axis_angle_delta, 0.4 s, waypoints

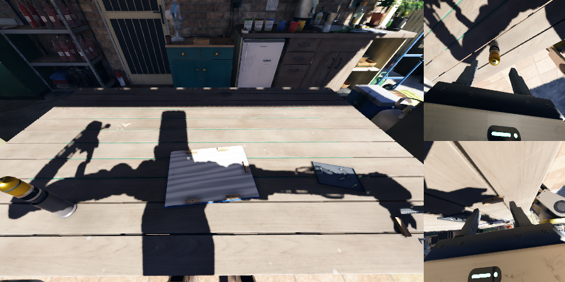R 225 -563 33, 13 70 -71, -98 18 0, 64. L 257 460 241, 0 0 -100, -69 -72 0, 68. Base. Head 1 47. Camera 119 1 479, 68 1 -73, 2 -100 0

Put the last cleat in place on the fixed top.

right position: 0.1 0.1 -1.7; rotation: -0.18 0.03 0.98 0.5
left position: 0.0 0.0 0.0
base: 0.0 0.0 0.0
head: -0.1 -1.0
